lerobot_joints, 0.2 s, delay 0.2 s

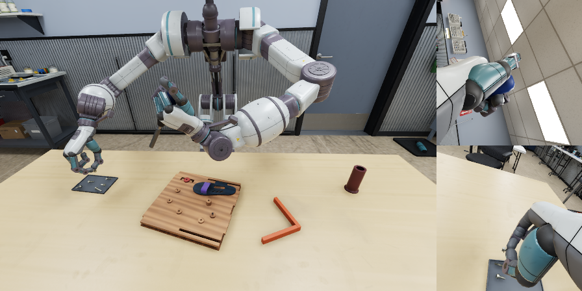R joints 37 58 -18 112 35 -66 59, 693 -412 98, 11 18 -98, 92 -39 3, 0, tips 24 48 133, 28 66 136, 9 55 79. L joints 95 30 -97 88 61 65 128, 706 -81 427, -46 -52 72, -86 44 -24, 0, tips 86 -117 98, 31 -45 91, 8 -44 77. Torso joints 467. Base. Camera 1233 127 550, -85 -9 -52, -8 100 -3
{"right_j1.pos": 36.7, "right_j2.pos": 57.8, "right_j3.pos": -18.1, "right_j4.pos": 112.4, "right_j5.pos": 34.6, "right_j6.pos": -66.4, "right_j7.pos": 59.3, "right_grip.pos": 0, "right_thumb_x.pos": 24.2, "right_thumb_y.pos": 48.0, "right_thumb_z.pos": 132.7, "right_index_x.pos": 27.6, "right_index_y.pos": 66.1, "right_index_z.pos": 135.5, "right_middle_x.pos": 9.0, "right_middle_y.pos": 55.4, "right_middle_z.pos": 79.0, "left_j1.pos": 95.3, "left_j2.pos": 30.1, "left_j3.pos": -97.2, "left_j4.pos": 87.7, "left_j5.pos": 60.9, "left_j6.pos": 64.8, "left_j7.pos": 127.9, "left_grip.pos": 0, "left_thumb_x.pos": 85.7, "left_thumb_y.pos": -117.0, "left_thumb_z.pos": 97.7, "left_index_x.pos": 30.9, "left_index_y.pos": -44.7, "left_index_z.pos": 91.0, "left_middle_x.pos": 7.6, "left_middle_y.pos": -43.9, "left_middle_z.pos": 77.3, "t1.pos": 467.0, "forward.pos": 0.0, "left.pos": 0.0, "turn_left.pos": 0.0}

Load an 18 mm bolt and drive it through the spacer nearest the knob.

{"right_j1.pos": 38.9, "right_j2.pos": 54.6, "right_j3.pos": -16.3, "right_j4.pos": 109.8, "right_j5.pos": 50.3, "right_j6.pos": -61.6, "right_j7.pos": 54.4, "right_grip.pos": 0, "right_thumb_x.pos": 24.4, "right_thumb_y.pos": 52.4, "right_thumb_z.pos": 130.8, "right_index_x.pos": 28.6, "right_index_y.pos": 61.3, "right_index_z.pos": 132.6, "right_middle_x.pos": 8.9, "right_middle_y.pos": 55.4, "right_middle_z.pos": 79.4, "left_j1.pos": 95.4, "left_j2.pos": 30.1, "left_j3.pos": -97.2, "left_j4.pos": 87.7, "left_j5.pos": 60.8, "left_j6.pos": 64.8, "left_j7.pos": 127.9, "left_grip.pos": 0, "left_thumb_x.pos": 83.8, "left_thumb_y.pos": -118.2, "left_thumb_z.pos": 98.2, "left_index_x.pos": 31.3, "left_index_y.pos": -44.9, "left_index_z.pos": 85.3, "left_middle_x.pos": 7.3, "left_middle_y.pos": -46.6, "left_middle_z.pos": 71.5, "t1.pos": 467.1, "forward.pos": -0.1, "left.pos": -0.1, "turn_left.pos": 0.0}
